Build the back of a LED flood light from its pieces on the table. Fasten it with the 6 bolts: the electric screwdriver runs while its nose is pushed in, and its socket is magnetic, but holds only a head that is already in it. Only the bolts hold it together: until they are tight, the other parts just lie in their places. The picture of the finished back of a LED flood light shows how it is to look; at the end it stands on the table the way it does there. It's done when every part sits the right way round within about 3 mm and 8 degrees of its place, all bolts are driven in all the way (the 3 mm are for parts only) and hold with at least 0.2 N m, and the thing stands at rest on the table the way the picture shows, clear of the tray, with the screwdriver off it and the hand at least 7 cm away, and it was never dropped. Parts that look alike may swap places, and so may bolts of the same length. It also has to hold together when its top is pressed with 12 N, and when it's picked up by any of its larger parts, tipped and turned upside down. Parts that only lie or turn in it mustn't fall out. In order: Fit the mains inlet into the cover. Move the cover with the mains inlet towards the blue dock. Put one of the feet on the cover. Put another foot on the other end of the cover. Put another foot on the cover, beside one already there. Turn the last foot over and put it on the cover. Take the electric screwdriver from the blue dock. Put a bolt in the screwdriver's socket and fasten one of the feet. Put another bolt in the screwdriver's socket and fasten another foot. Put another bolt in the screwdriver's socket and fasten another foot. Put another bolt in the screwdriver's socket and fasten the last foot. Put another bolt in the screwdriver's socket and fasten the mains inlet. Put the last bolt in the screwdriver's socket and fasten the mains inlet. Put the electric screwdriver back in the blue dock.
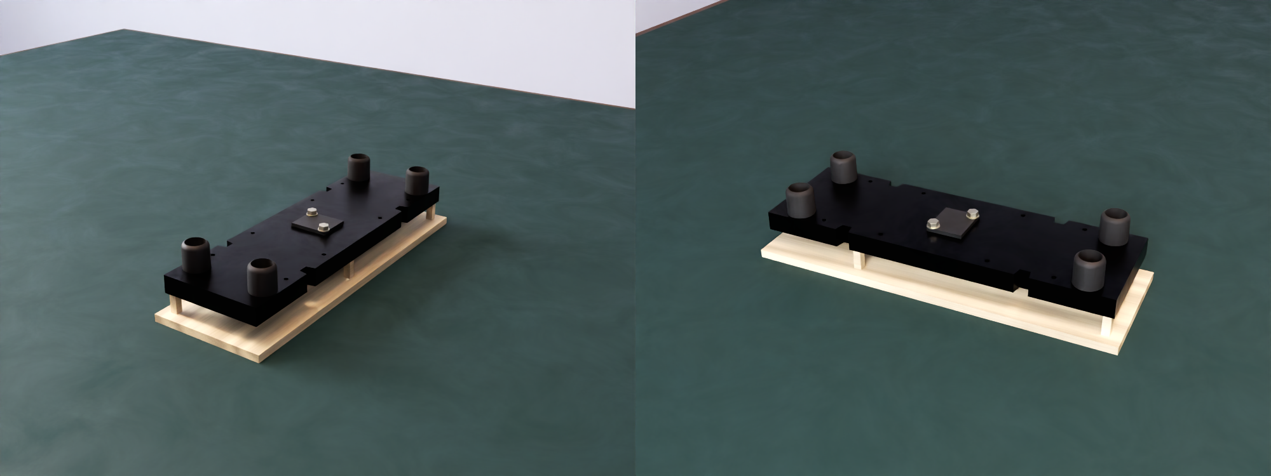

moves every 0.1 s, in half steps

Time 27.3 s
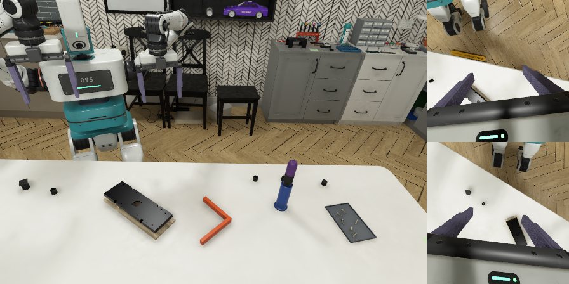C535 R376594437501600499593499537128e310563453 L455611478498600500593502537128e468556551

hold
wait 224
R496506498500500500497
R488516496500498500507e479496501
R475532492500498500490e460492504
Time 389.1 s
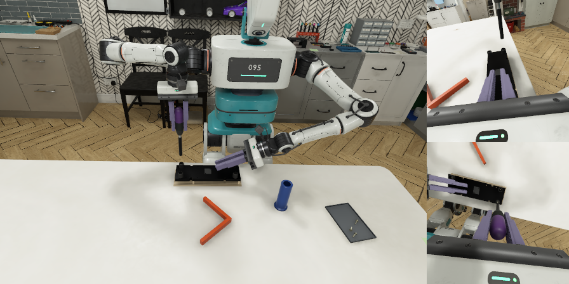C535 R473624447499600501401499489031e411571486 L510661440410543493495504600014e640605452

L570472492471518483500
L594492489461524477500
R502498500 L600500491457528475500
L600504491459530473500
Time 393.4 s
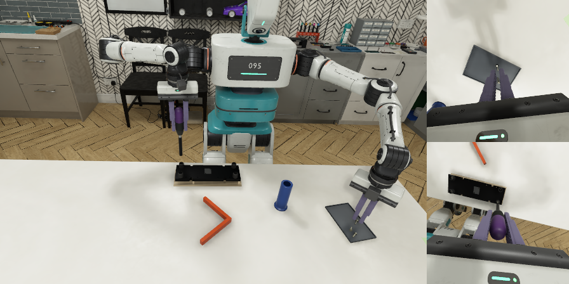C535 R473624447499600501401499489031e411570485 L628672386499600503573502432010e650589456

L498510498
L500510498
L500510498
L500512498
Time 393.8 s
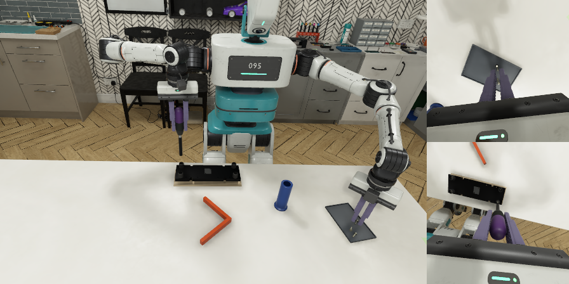C535 R473624447499600501401499489031e411570485 L628674386499600503573502432010e649590456

L500512500
L500510500
L500510500
L500512498
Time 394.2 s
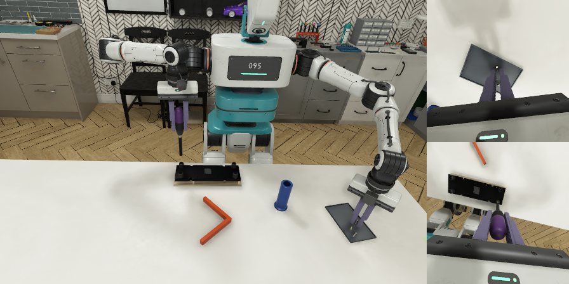C535 R473624447499600501401499489031e411570485 L628677385499600503573502432010e648592456

L500510498
L500510500
L500510500
hold
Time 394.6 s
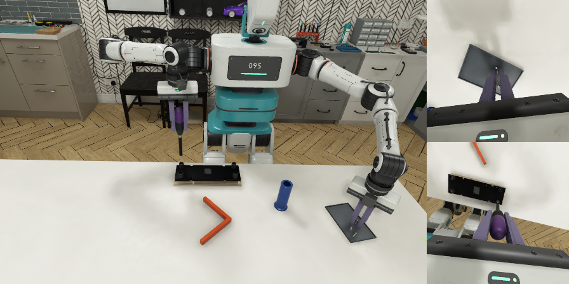C535 R473624447499600500401499489031e411570485 L628678385499600503573502432010e648593455

L500504500
hold
hold
hold
L500504500500500500490
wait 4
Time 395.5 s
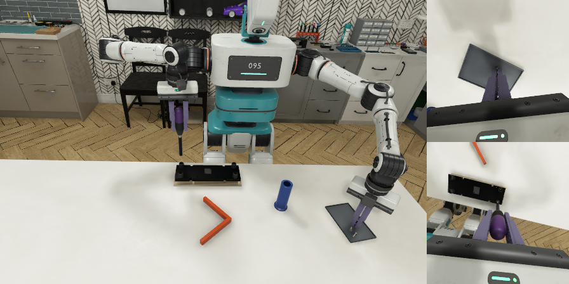C535 R473624447499600500401499489031e411570485 L628678385499600503573502432003e648593455

hold
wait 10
L502498500
R500498500 L502484500
R500496500 L498462502500500502500
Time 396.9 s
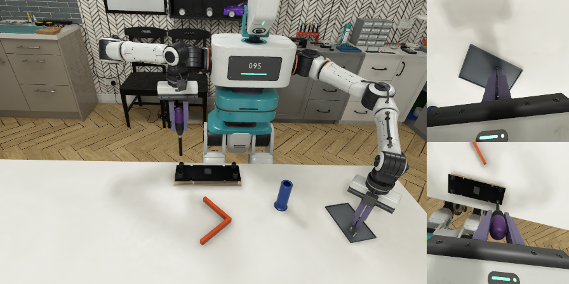C535 R473624447499600501401499489031e411570485 L628676385499600503573502432003e648592456

L496440502500498502500
L484434509500486508500
L461448523497466518500e533476527
R504498500500494500500e502498496 L445470536497450528500
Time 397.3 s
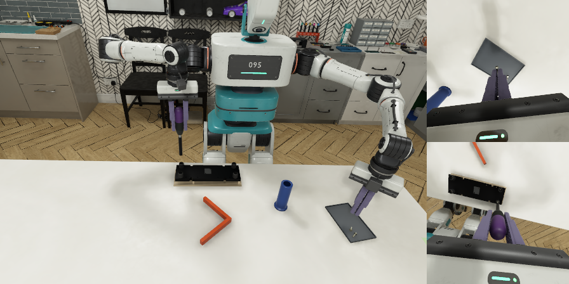C535 R474623447499600501401499488031e411569485 L622664389490599499583508445003e653587459

R514496498500484500500 L439490544499442534500e548502548
R528494495500468500500e515492474 L436502546505440536500
R544488491500448500500 L432502546507440538500e540512547
R558488492500430500500 L432506546511440540500
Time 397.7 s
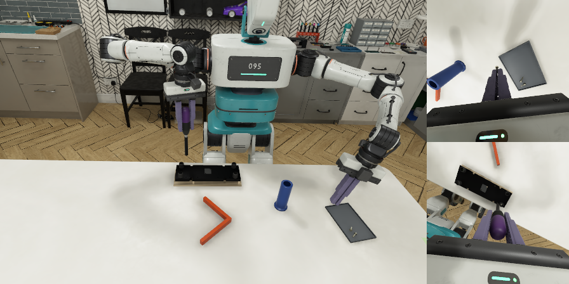C535 R479623446498600501406499465031e414567480 L610664398469595493594529481003e663589470

R570484490498418500500 L435498544513442540500
R576488491500412500500e550470438 L434498546517444541500
R578490489500410500500 L432498546521446543500
R577488485500410498500 L432498546525448545500
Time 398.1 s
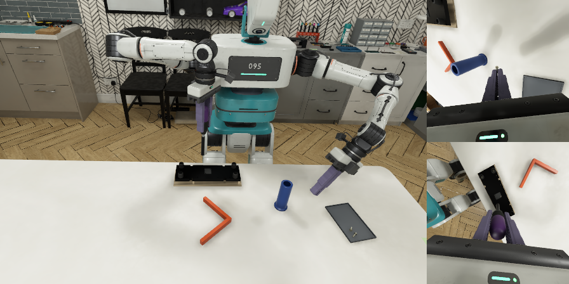C535 R497620442498600499454498411031e425561466 L594664409444581484576558530003e669592480

R576488487500410498500 L434498548527450545500
R574488488500410498500e562488448 L436498548529452543500
R574488490500408500500 L438496546533456545500
R576486491500408500500 L439496544535458545500
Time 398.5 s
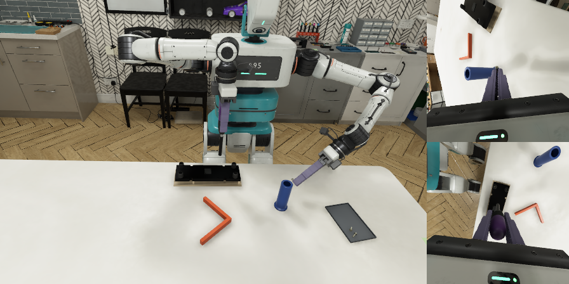C535 R513617439498600498521499402031e439559454 L580664420427564477537566565003e673595488

R576486491500410498500 L438496546537462545500
R574486488500410498500e569498464 L438496548538464547500
R572488488500410500500 L438494546540468547500
R572488488500410500500 L438494546542472547500
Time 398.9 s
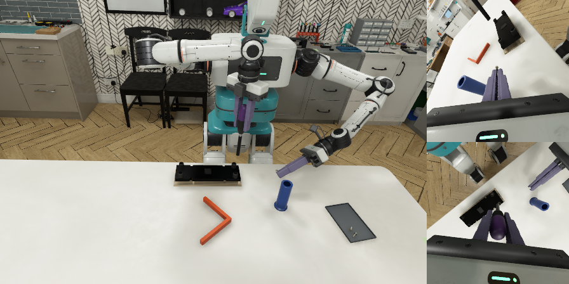C535 R530615436499600499578500438031e455559445 L566663430414543472496548588003e674601493

R574490490500408498500 L438496548544476549500
R566498490498416498500 L443496544542478547500
R554512494498434498500 L447494540541482543500
R536524495500456498500 L457492533535488535500e481566537
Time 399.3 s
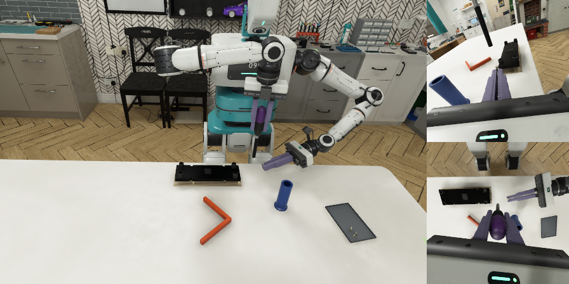C535 R544616434501600499599499489031e469562440 L554662440408523469471513595003e671614499

R518532497500480500500 L469494523523494525500
R504526498 L483498515514496514500
R500512500 L492500506506498508500
Re496494502
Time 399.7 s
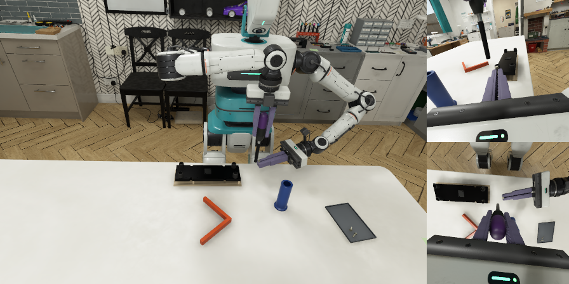C535 R546620434501600498600499494031e471566439 L551662442407516468468501595003e669622503

R500498500
hold
hold
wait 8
R500500502
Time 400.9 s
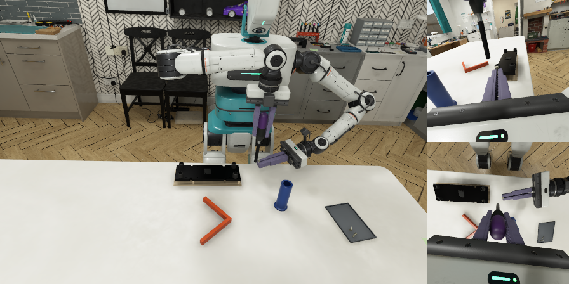C535 R546620434501600498600499494031e471565440 L551662442406516468468502595003e669622503

R506500508
R511502516
R517504525
R519506529
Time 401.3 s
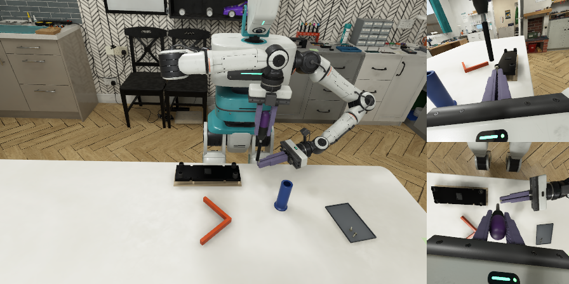C535 R548621437501600498600499494031e473565439 L551662442406516468468502595003e669622503

R515508523
R512508514
R506506508
hold
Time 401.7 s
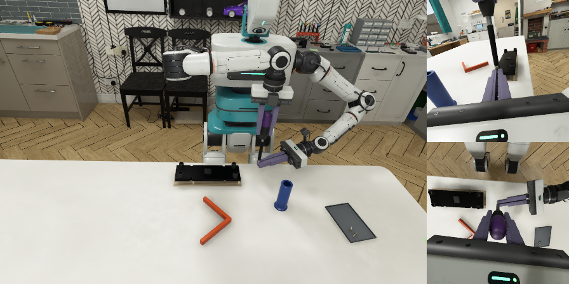C535 R550623441501600498600499494031e475565439 L551662442406516468468502595003e669622503

R500502500
R500502500
R500506500
R500506500500504500500
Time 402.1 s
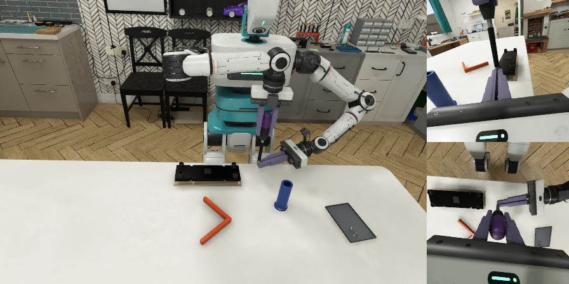C535 R550624441501600498600499493031e475566439 L551662442407516468468502595003e669622503

R500504500500530500500
R500502500500562500500
R500502500500580500500 L500496500
R500502500500586500500
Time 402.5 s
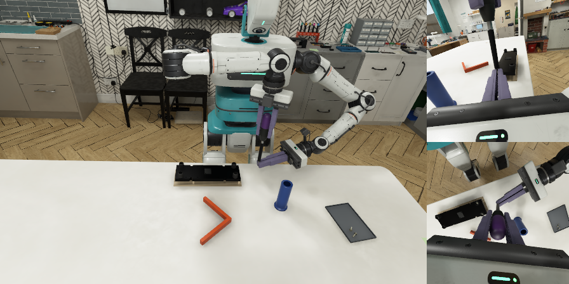C535 R550625441500600498586499449031e475564439 L551662442406516469468502595003e669622503

R500498500500590500500e498478508
R500498500500590500500
R502498500500590500500
R502498500500584500500
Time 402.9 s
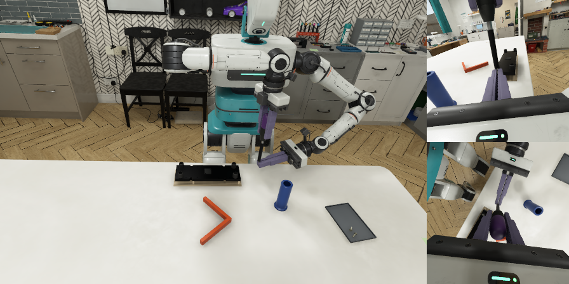C535 R549625441499600498535498406031e475560441 L551662442406516469468502595003e669622503

R502500500500552500500
hold
hold
hold
hold
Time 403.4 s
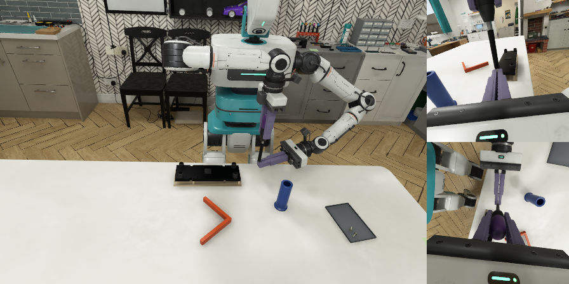C535 R549625441499600498521498402031e475559441 L551662442406516468468502595002e669622503

R500498502500496498500
R500498502500486498500
R500498502502478500500
R500500500502474500500
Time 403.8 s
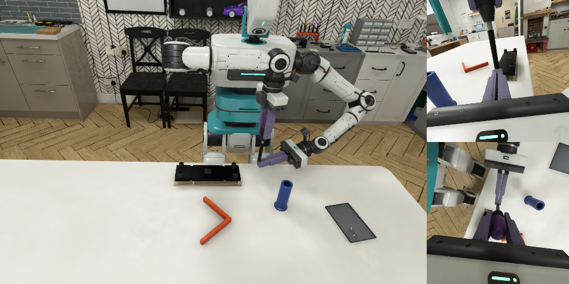C535 R549625441499600498532498405031e475559441 L551662442406516469468502595002e669622503

R500500500502472500500
R500500502500470500500 L500500500
R500500502500468500500
R500500502502464500500
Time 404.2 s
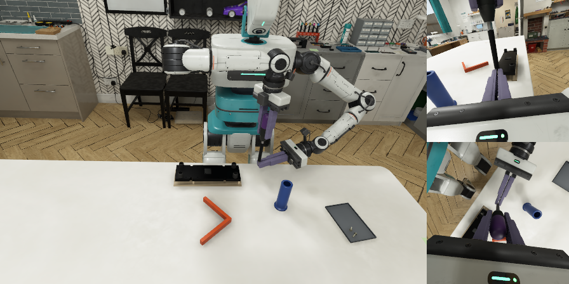C535 R550625441500600497550498414031e475561440 L551662442407516468468502595003e669622503

R500498500502478500500
R500498500502502500500e500492502
R502500500500512500500
R500500502500508500500
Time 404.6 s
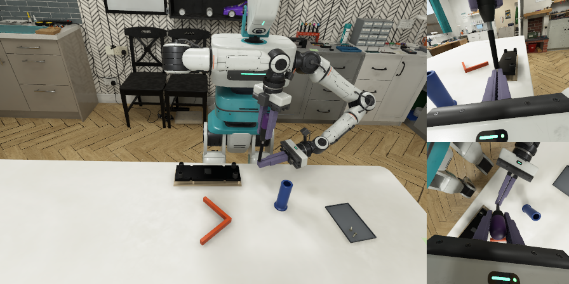C535 R550625441500600498555498416031e475561440 L551662442406516468468502595002e669622503

hold
R500498500
hold
hold
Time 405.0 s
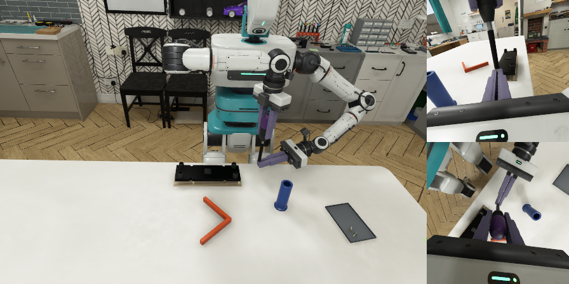C535 R550625441500600498554499416031e475561440 L551662442406516468468502595003e669622503

hold
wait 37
L500500500500500500514
L500500500500500500511
hold
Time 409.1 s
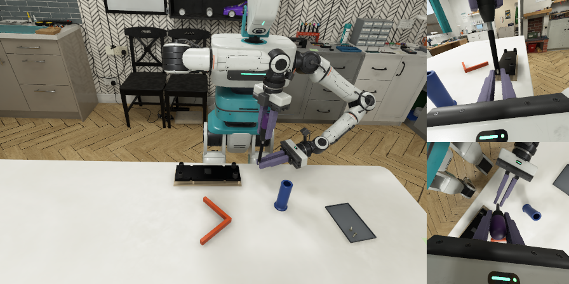C535 R550625441500600498554499416031e475561440 L551662442406516468468502595015e669622503

hold
hold
hold
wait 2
R500496500
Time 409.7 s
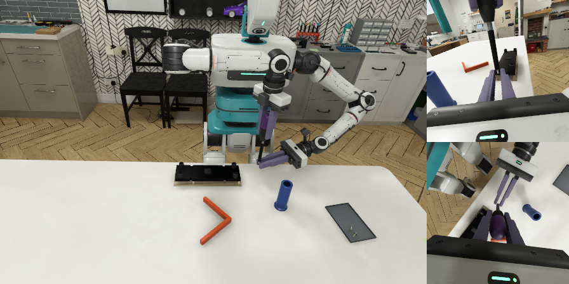C535 R550625441500600498554499416031e475561440 L551662442406516468468502595014e669622503

R500486500
R500476500
R500466500
R498460500
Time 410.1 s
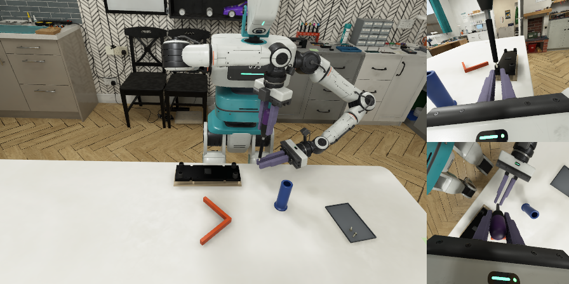C535 R550620441500600498554499416031e475559441 L551662442406516468468502595014e669622503

R500466500
R500478500
R500490500
hold
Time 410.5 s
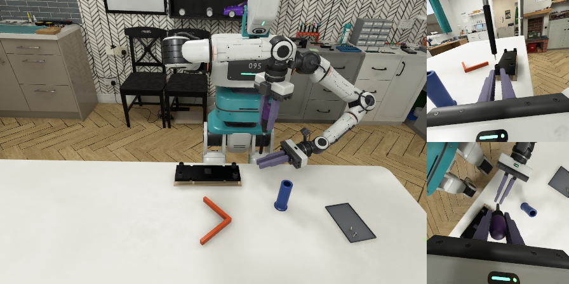C535 R550616441500600498554499416031e475557442 L551662442406516468468502595014e669622503

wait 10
R498498500
R488500500500508500500
R474500497500518500500 L498500500500500498500
R456500495500532500500 L486500500500502496500e494504490
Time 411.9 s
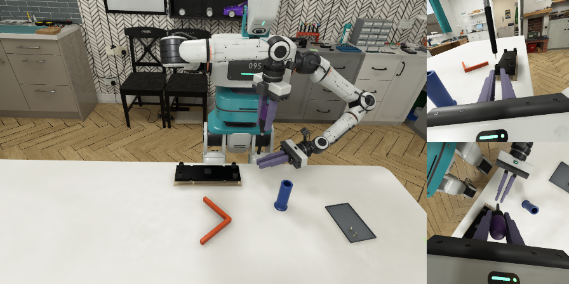C535 R547616440500600498548498412031e472556442 L551662442407517469468502595014e669622503

R442502490500546500500 L468498499500504494500
R424504489500558500500 L442498498502510490500e482502441
R412506489500566500500 L424500497503512484500e471490407
R410508487500568502500 L414500497503514482500e462472381
